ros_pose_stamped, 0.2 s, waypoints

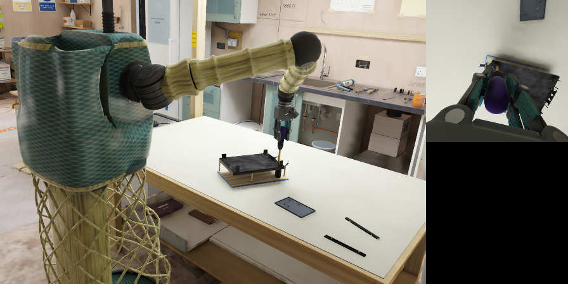R 736 -376 230, 2 1 -100, -85 53 -1, 32. Base. Camera -808 -1196 800, 73 59 -34, 64 -77 4
pose: {position: {x: 0.7364, y: -0.3762, z: 0.2301}, orientation: {x: -0.482, y: 0.876, z: -0.001, w: 0.011}}
gripper: {position: 0.0322}
base: {forward: 0.0000, left: 0.0000, turn_left: 0.000}

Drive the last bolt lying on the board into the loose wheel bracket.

pose: {position: {x: 0.7361, y: -0.3766, z: 0.2296}, orientation: {x: -0.484, y: 0.875, z: -0.002, w: 0.011}}
gripper: {position: 0.0002}
